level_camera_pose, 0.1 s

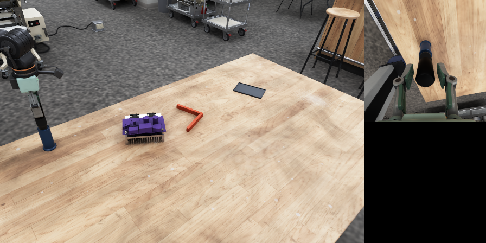R -465 548 757, -1 100 0, 42 1 -91, 48. Base. Camera 723, 3 61 79, 100 -4 0
R384637439499600500542501409048 B500500500

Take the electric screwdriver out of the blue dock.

R384644439499600500542501409048
